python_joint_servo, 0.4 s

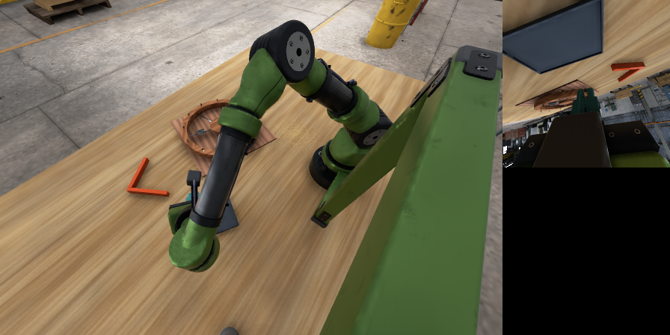R joints -46 50 43 91 -109 109 -64, 261 383 91, 65 -34 -68, 56 82 12, 6. Camera 23 444 534, 34 -44 -83, -79 -61 0
arm.servo_j([-0.802, 0.871, 0.753, 1.595, -1.896, 1.901, -1.125])
arm.gripper.move(0.006)

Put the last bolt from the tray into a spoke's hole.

arm.servo_j([-0.659, 0.712, 0.826, 1.713, -1.786, 1.950, -0.936])
arm.gripper.move(0.005)
